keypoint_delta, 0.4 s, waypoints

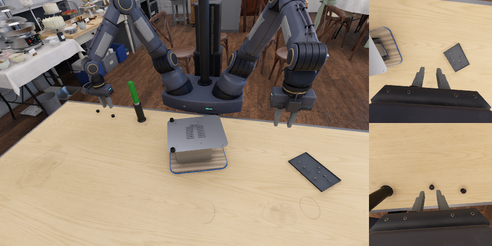R -461 569 824, 0 100 0, -97 0 26, 30. L 289 444 474, 0 100 0, 97 1 -26, 30. Camera 657, -6 66 75, 100 8 0

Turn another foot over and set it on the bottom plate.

R500556512499501499499501499 L500500500
